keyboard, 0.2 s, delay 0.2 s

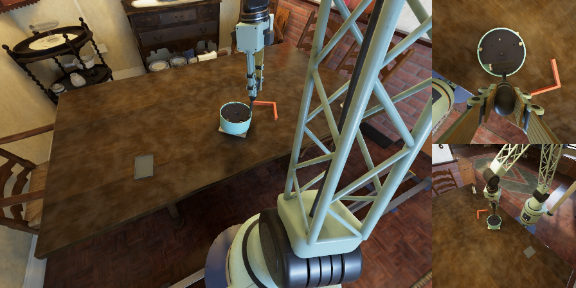R 163 429 631, 16 98 -10, 56 -1 83, 36. Base. Camera 670, 0 79 61, 100 0 0

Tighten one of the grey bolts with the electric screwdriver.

> f1 x10
